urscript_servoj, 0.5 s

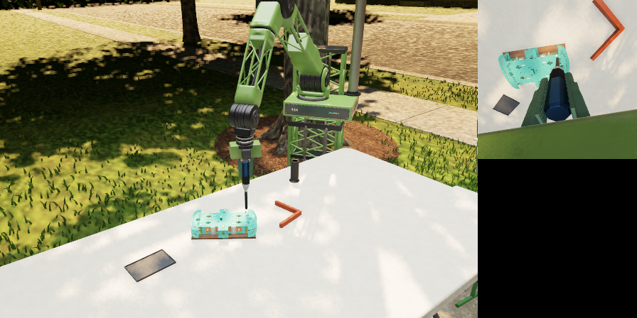R joints 5 50 98 1 32 -34, 897 -69 965, 1 0 -100, -47 88 0, 28. Torso joints 786. Base. Camera 2141 420 1641, -84 -35 -41, -37 93 -2
servoj([0.0843, 0.8738, 1.7123, 0.0159, 0.5603, -0.5849])
rq_move(187)
set_torso([0.786])
set_base([0.000, 0.000, 0.0000])

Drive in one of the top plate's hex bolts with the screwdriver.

servoj([0.0894, 0.8852, 1.7254, 0.0162, 0.5360, -0.5905])
rq_move(219)
